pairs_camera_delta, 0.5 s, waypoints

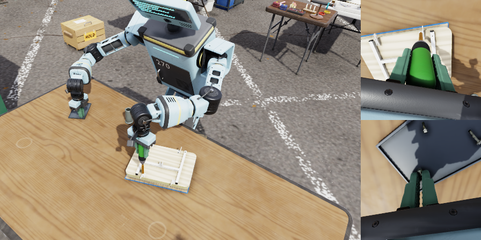R -579 -32 1629, -7 76 65, 36 -59 72, 6. L -162 139 1181, -7 75 65, -82 -41 39, 33. Base. Camera 1094, 7 -75 -65

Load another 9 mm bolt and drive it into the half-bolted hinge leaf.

R: position x=+0 y=+1 z=+1 grip=+3 | L: position x=+0 y=-1 z=+0 grip=-10 | base forward=+0 left=+0 turn_left=+0.0
